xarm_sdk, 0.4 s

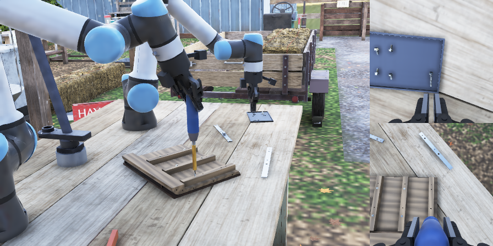R 470 -84 251, 25 33 -91, 81 -59 1, 32. L 524 561 71, 0 0 -100, 38 -93 0, 6. Camera 804 -1100 524, -32 90 -30, 95 32 -5
right.set_servo_cartesian([470.2, -84.3, 251.3, 179.4, -24.7, 54.2])
right.set_gripper_position(318)
left.set_servo_cartesian([523.6, 560.9, 70.6, 180.0, 0.2, 22.3])
left.set_gripper_position(60)

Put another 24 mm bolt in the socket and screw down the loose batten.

right.set_servo_cartesian([470.0, -85.0, 245.6, 179.4, -24.6, 54.2])
right.set_gripper_position(220)
left.set_servo_cartesian([523.6, 560.9, 70.7, 180.0, 0.1, 22.3])
left.set_gripper_position(80)
